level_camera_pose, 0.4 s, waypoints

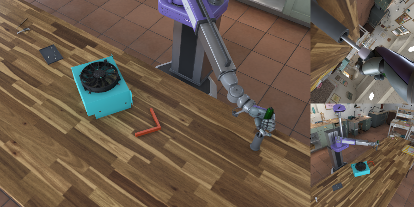R 480 1156 777, 5 10 -99, 99 9 6, 0, tips 36 63 103, 19 32 73, 5 29 73, -9 26 69, -19 29 65. Base. Camera 1344, 0 77 63, 100 0 0
R620789444505510401599509506000t500500500i500500500m500500500r500500500l500500500 B500500500

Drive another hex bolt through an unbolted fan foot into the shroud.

R620773444505510401599509506000t499501500i500499492r500500499l502501490
